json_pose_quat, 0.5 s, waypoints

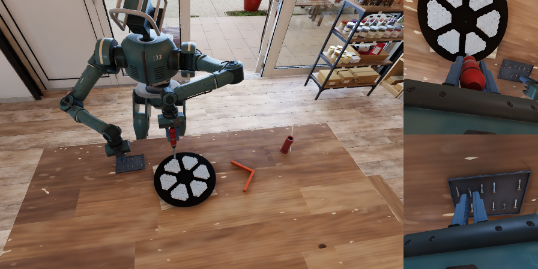R 464 -112 32, 0 0 -100, -36 93 0, 10. L 458 164 216, 25 6 -97, 23 -97 0, 30. Base. Camera 1100 282 983, -66 1 -75, -2 100 4
{"right": {"position": [0.464, -0.112, 0.032], "rotation": [0.001, 0.182, -0.983, 0.000], "gripper": 0.010}, "left": {"position": [0.458, 0.164, 0.216], "rotation": [0.015, -0.985, -0.117, -0.128], "gripper": 0.030}, "base": [0.000, 0.000, 0.000]}

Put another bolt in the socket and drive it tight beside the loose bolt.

{"left": {"position": [0.457, 0.164, 0.213], "rotation": [0.014, -0.985, -0.117, -0.127], "gripper": 0.000}}
